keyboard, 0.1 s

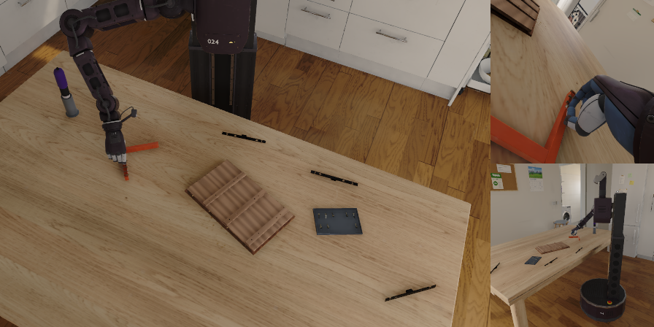R -347 1180 914, 5 99 -15, 27 -16 -95, 0, tips 14 34 90, 16 44 91, 5 38 53, -8 36 47, -18 35 43. Base. Camera 1208, 4 79 62, 100 -6 0

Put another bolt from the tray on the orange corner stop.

> f2
